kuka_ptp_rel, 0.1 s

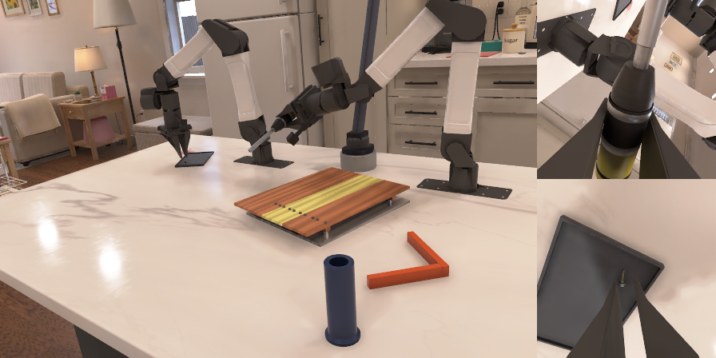R joints -69 7 117 55 90 40, 179 -531 36, 1 -1 -100, 94 -33 1, 14. L joints 73 -4 138 -26 59 -77, 145 -143 159, -24 -93 -26, 30 -33 89, 31. Camera 1110 585 411, -73 -60 -32, -61 79 -10

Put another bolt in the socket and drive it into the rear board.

R: PTP_REL {A1 1.47, A2 0.60, A3 -0.80, A4 0.23, A5 0.00, A6 -8.73}
R: GRIP(11.1)
L: GRIP(26.5)
